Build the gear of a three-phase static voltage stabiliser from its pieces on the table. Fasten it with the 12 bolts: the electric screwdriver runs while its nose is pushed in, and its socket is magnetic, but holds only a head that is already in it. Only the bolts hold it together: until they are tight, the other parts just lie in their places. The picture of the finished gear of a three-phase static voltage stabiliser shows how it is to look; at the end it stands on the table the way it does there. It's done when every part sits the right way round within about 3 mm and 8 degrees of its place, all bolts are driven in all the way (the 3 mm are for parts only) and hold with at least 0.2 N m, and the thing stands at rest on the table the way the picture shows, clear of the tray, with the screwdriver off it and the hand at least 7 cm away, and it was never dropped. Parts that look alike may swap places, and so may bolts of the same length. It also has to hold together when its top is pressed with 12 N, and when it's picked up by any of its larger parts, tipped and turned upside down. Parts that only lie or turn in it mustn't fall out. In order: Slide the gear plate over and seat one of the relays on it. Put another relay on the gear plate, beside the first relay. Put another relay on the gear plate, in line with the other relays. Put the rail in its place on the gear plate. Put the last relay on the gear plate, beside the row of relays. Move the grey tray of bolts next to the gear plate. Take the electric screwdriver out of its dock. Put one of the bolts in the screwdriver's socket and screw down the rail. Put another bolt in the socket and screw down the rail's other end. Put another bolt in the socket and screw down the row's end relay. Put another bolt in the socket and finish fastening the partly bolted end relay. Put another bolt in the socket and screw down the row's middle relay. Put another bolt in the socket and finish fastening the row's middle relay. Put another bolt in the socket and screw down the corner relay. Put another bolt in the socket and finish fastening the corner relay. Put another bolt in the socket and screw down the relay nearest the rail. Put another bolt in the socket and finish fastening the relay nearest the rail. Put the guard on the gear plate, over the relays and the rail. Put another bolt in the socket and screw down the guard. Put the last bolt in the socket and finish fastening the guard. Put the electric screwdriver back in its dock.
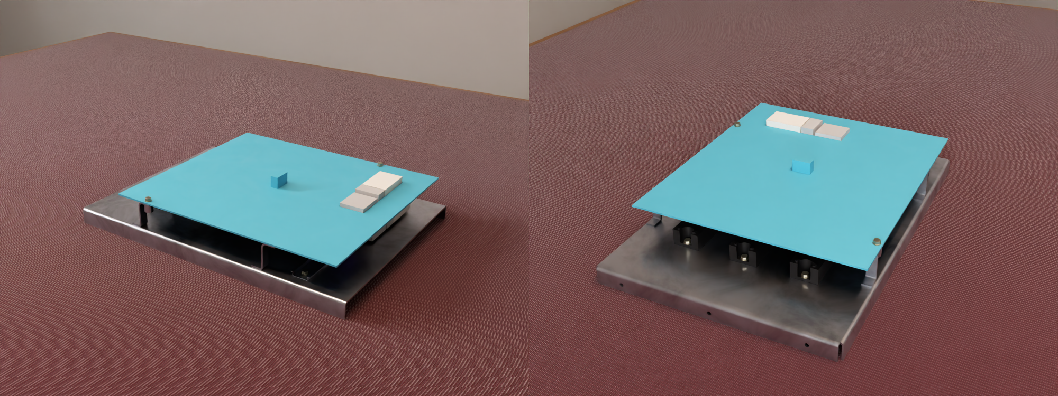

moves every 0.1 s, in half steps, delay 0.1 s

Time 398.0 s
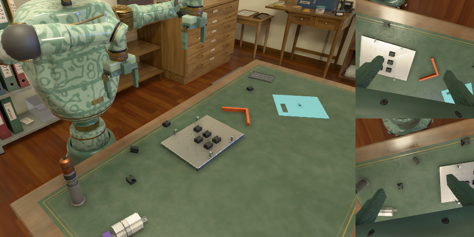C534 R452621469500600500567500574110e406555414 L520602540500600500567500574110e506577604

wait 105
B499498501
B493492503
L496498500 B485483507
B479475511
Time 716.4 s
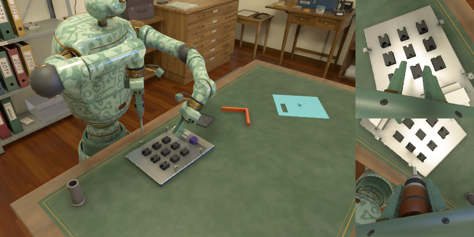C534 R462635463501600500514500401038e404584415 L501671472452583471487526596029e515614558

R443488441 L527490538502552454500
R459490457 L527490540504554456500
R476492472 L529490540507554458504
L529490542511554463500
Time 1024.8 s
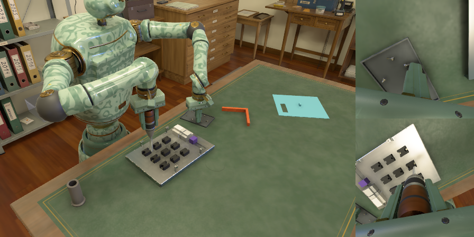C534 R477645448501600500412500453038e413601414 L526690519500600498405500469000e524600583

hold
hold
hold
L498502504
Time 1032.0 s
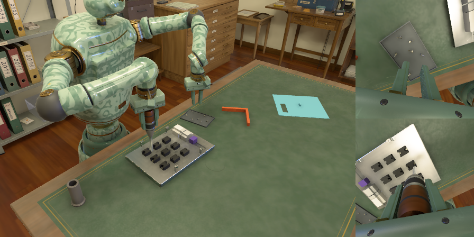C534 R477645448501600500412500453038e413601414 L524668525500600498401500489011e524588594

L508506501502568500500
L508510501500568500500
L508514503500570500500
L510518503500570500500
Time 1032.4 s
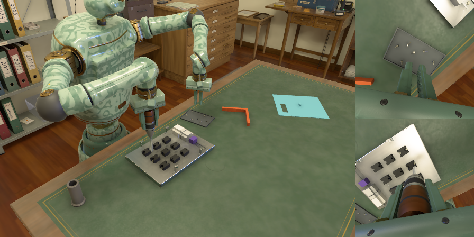C534 R477645448501600500412500453038e413601414 L526670526499600499408500540011e524588593

L510522501500568500503
L508526501500568500500
L506530502500568500496
L504532502500566500500
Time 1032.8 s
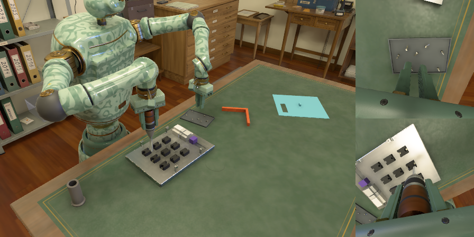C534 R477645448501600500412500453038e413601414 L528676526499600500441500581014e524591592

L502536502500554500500
L502540502500536498500
L502538502500518498500
L500528502498506500500
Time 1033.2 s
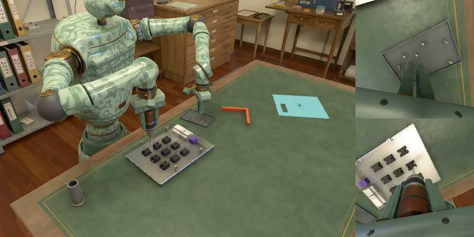C534 R477645448501600500412500453038e413601414 L529684526499600501473499596007e524596589

L498516502
hold
hold
L498498500
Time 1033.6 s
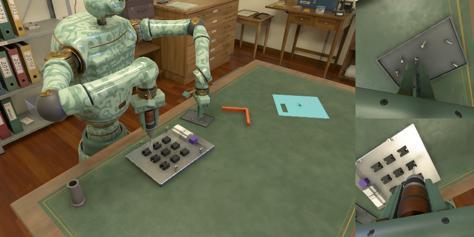C534 R477645448501600500412500453038e413601414 L529687526499600500474500597007e525597590

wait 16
L500504502
L500508502
L500510502
L500510502
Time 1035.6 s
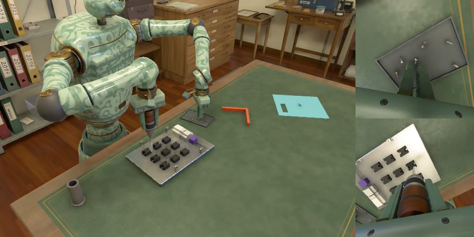C534 R477645448501600500412500453038e413601414 L529689526499600500474500597007e525598589

L500510502
L498510502
L498508500
L500506500
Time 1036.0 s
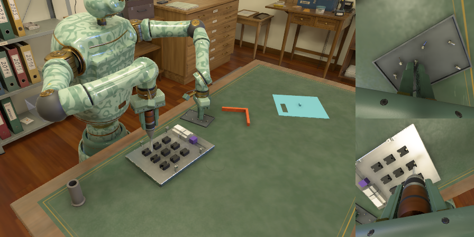C534 R477645448501600500412500453038e413601414 L529691527499600500474500597007e525600589

L500504500
L500498500
hold
hold
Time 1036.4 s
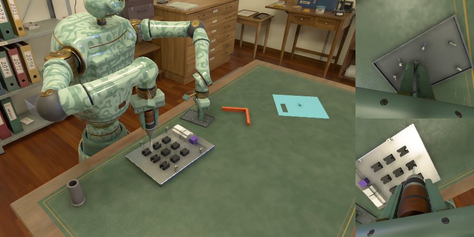C534 R477645448501600500412500453038e413601414 L530691527499600500474500597007e525600589

hold
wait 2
L498500502500500500493
hold
hold
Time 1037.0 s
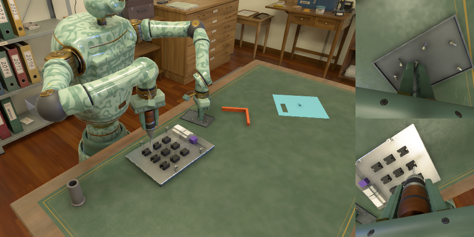C534 R477645448501600500412500453038e413601414 L529692527499600500474500597002e525600589

L500498500
hold
hold
hold
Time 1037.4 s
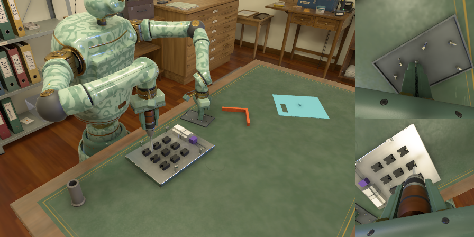C534 R477645448501600500412500453038e413601414 L529691527499600500474500597002e525600589

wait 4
R500494506 L500496502
R503490516500496500500 L500488502
R508486531500492500500 L500474502
R518480552500486500500 L498458500498498502500
R525476568500482500500 L490452497491494507500
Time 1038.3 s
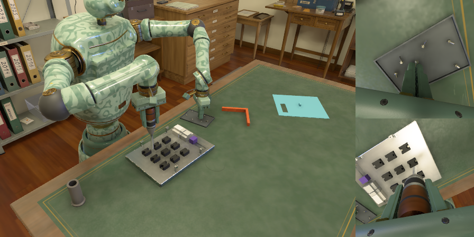C534 R478643452500600500414500449038e419600416 L530687527499600499474500597002e525597591

R526474578500480500500 L476458494479486516500
R525474582500480500500 L465466489468478527500
R529474585500478498500 L459470485459472535500
R531474587500478498500 L457470481457470541500
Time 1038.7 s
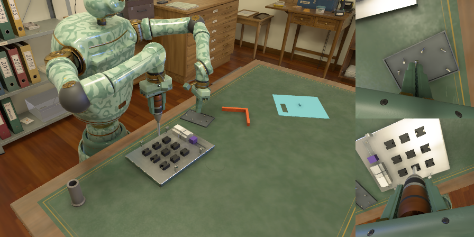C534 R485638470500600499423500436038e434596423 L524679524485597480461513591002e525600604

R529474587500478500500 L455472482456470543500
R525474584500478500500 L455474482456472545500
R525474584502480498500 L455474482458474549500
R525476584502480498500 L455476484460476553500
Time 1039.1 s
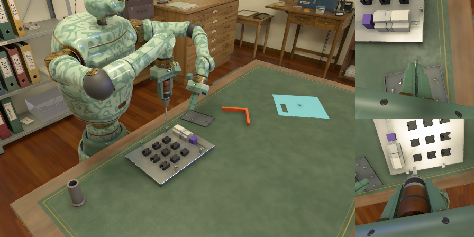C534 R491633489500600499435499424038e448592436 L514673520464577447436522574002e521612620

R527474582500478498500 L457478485462478553500
R527474582500478500500 L459480487464480553500
R526478578500480500500 L463482489466484551500
R521482568500484498500 L469486489468488546500
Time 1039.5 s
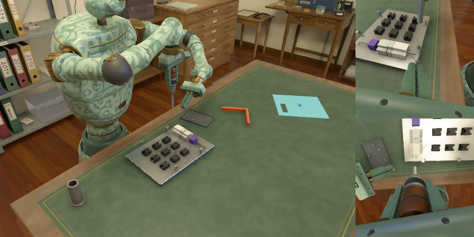C534 R498628507500600499448499415038e458586451 L505668517450542424419510558002e515628627

R514486545502488498500 L476490494477492534500
R508490523 L484494497486496521500
R501494508
hold
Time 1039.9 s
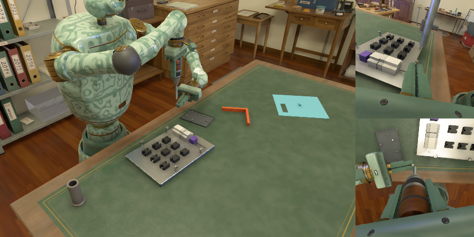C534 R501626516501600500454500411038e461585457 L501666516448519417415500553002e511635629

R498496500500498500500
hold
hold
hold
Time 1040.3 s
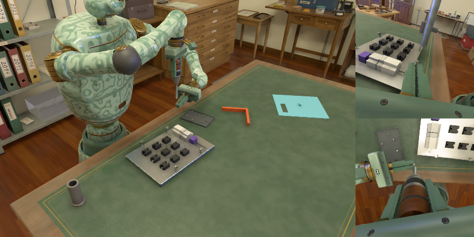C534 R501626516500600500455500411038e461585457 L501666516448519417415500553002e511635629

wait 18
L498496500496498502500
L494490498487498509500
L492484497479500514500e488524497
L496476500475500514500
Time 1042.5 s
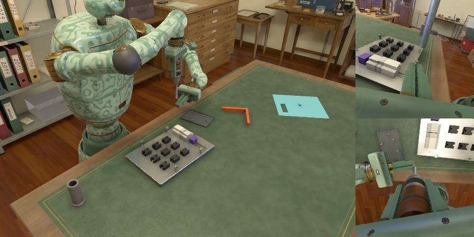C534 R501626516500600500455500411038e461585457 L501665516448511416415499553002e510639629

L498474500477500514500
L500478500483500511500
L500484498490500505500
L498490498
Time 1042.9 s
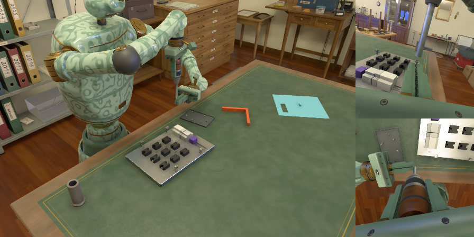C534 R501626516500600500455500411038e461585457 L501660516447494415415500553002e508643628

L496494500
L496496500
hold
L496498498502500500500
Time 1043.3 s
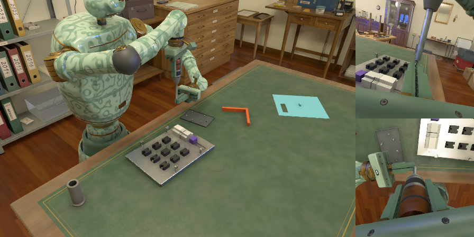C534 R501626516501600500455500411038e461585457 L500659515447493415415500553002e508643628

L496498498508500497500
L500500500517500489500
L502500502523500484500
L502498506527500484500
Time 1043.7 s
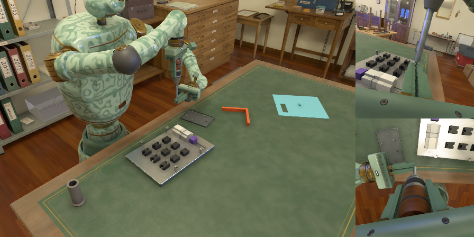C534 R501626516501600500455500411038e461585457 L500659515447503415415500553002e510637629

R500498500500512500500 L501498508523500486500
R500498500500544500500e504514502
R498498502500568500500 L500498502502500498500
R498498502500578500500
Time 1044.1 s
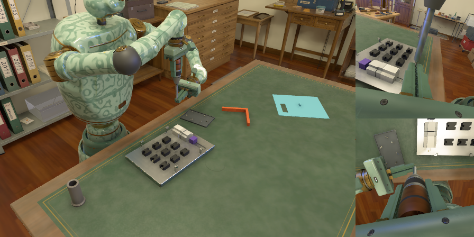C534 R501626516500600500436500423038e461587457 L501659516448519417415500553002e512631630

R498498502500580500500
R498498500500578500500
R498498500500576500500
R498498500500576500500
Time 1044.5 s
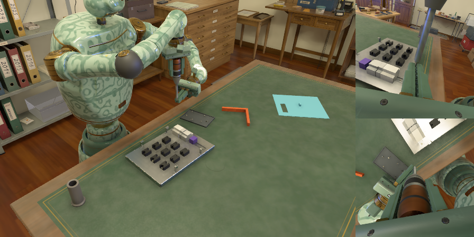C534 R501626516501600500404501473038e462590458 L501659516448519417415500553002e512631630

R500498500500564500500
R500498502500534500500
hold
hold
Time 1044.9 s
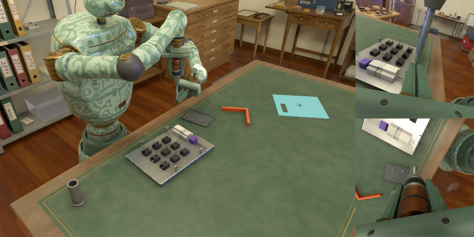C534 R501626516500600500401500511038e463592458 L501659516448519416415500553002e512631630

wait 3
R498496500
hold
R498498500
hold
hold
L498494500
R498498500500488500500e502504502
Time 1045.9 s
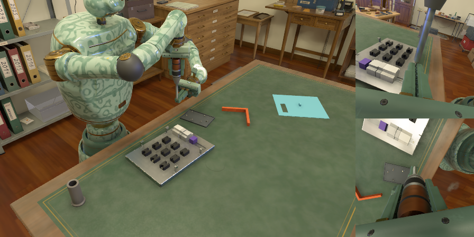C534 R501626516500600500401500510038e463592458 L501659516448519416415500553002e512631630

R498498502500458500500 L498494500
R498500502500432500500
R498500500500424500500
R498500498500424500500
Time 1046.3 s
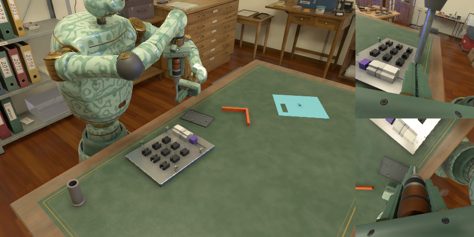C534 R501626516500600500404500473038e462589458 L501659516448519416415500553001e512631630

R498500500498422500500
R498500502498420500500
R498500502500422500500
R498500502500436500500e498496498
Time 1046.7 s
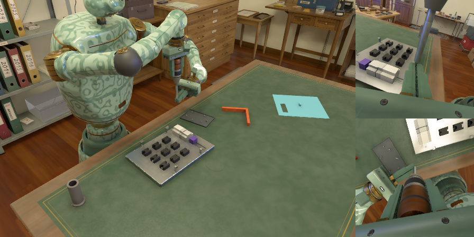C534 R501626516501600500436500423038e461585457 L501659516448519416415500553001e512631630

R498500500500466500500
R498500502500490500500
hold
hold
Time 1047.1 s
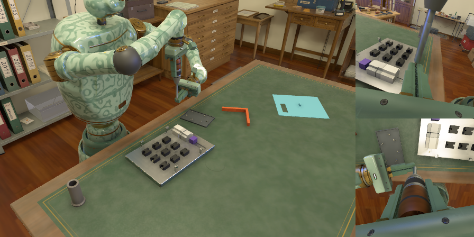C534 R501626516501600500455500411038e461585457 L501659516448519417415500553002e512631630

R498500500
hold
hold
hold
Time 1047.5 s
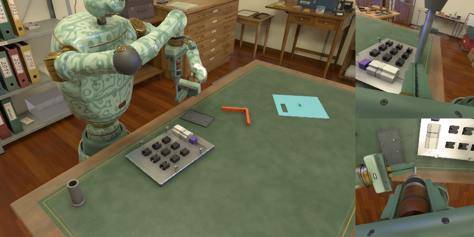C534 R501626516501600500455500411038e461585457 L501659516448519417415500553002e512631630

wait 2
L500502500
L500510500
L500520502
L500524504
L498524502
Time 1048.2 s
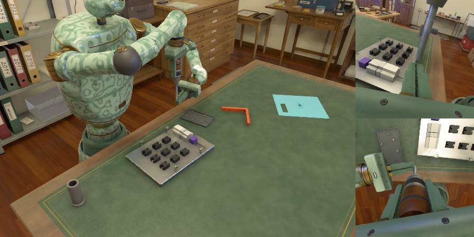C534 R501626516500600500455500411038e461586457 L501662516448518416415500553002e512633630

L498524500
L500520500
L498514500
L498508500
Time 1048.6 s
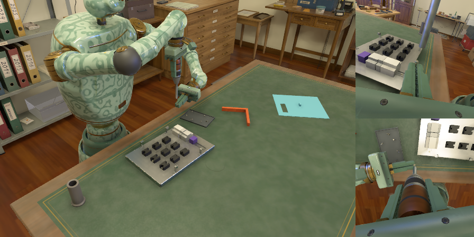C534 R501626516501600500455500411038e461586457 L501667516448518416415500553002e511635629

L498502500
hold
hold
hold
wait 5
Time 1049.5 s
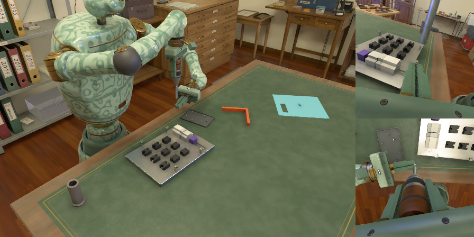C534 R501626516501600500455500411038e461586457 L501667516448519416415500553002e511636629

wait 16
L498494500496500502500
L498482498487500507500
L496474496479500512500
L496472496475500516500
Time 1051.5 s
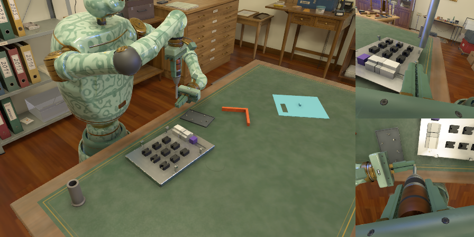C534 R501626516501600500455500411038e461586457 L500664516447509415415500553002e509639629

L498474498477500516500
L498480500483500511500
L498484500490500505500
L498488500
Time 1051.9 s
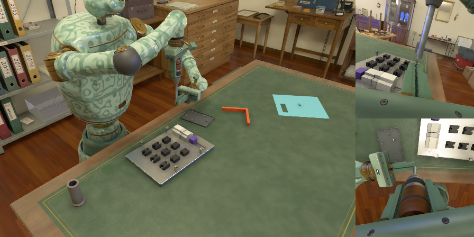C534 R501626516501600500455500411038e461586457 L500660515447493415415500553002e507643628

L498492500
L498496498
hold
L498498498502500498500
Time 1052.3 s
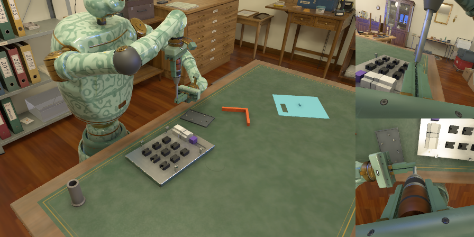C534 R501626516501600499455500411038e461585457 L500659515447493415415500553002e507643628

L498498498508500495500e514480503
L498498502519500489500
L500498504525500484500
L500496506525500484500
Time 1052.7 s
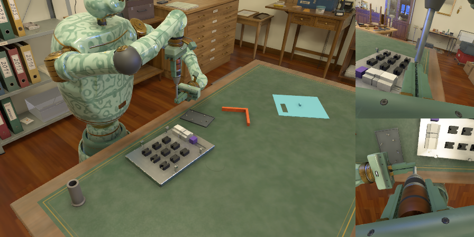C534 R501626516500600499455500411038e461585457 L500659515447508415415500553002e511636629

R498498500502516500500 L500496506521500488500
R500500500500546498500 L500496504511500493500
R500500500500570500500
R498498500500578500500
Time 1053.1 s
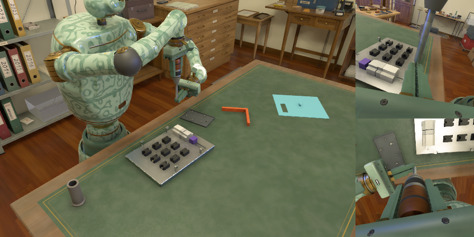C534 R501626516500600500429500429038e462587457 L501659516448520417415500553002e513631630

R498498500500580500500
R498498500500578500500
R500498500500576500500 L500498500
R500498500500576500500
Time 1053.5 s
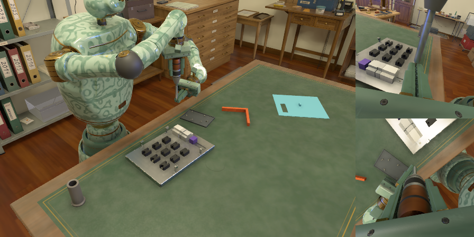C534 R501626516500600500402500482038e462590458 L501659516448519417415500553002e513631630

R498498500500562500500
R498496502500530500500
R498496502
R500496502500500500500
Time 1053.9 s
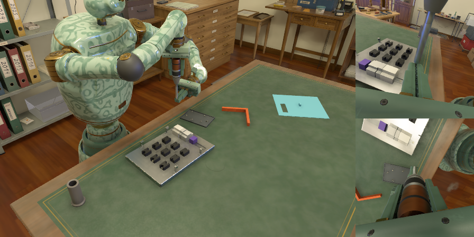C534 R501626516500600500401500510038e463592458 L501659516448519417415500553002e513631630

hold
R498496500
hold
hold
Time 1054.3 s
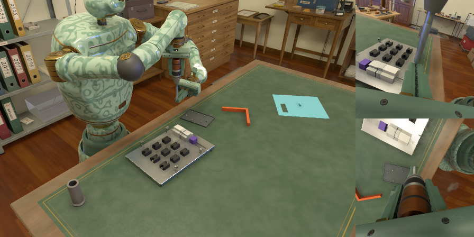C534 R501626516500600500401500510038e463592458 L501659516448519417415500553002e513631630

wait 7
L498500500500500500515
L498500500500500500509
hold
hold
hold
hold
hold
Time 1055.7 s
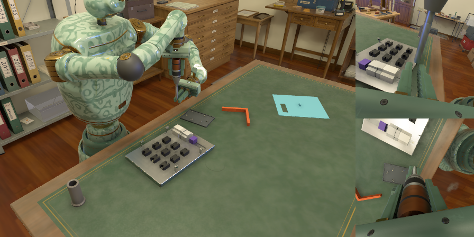C534 R501626516500600500401500510038e463592458 L501659516448519417415500553011e513631630

hold
L500498502
L503502510
R498496500 L507504519
R500488500 L515508519502500498500
R500480498 L521512510506502496503
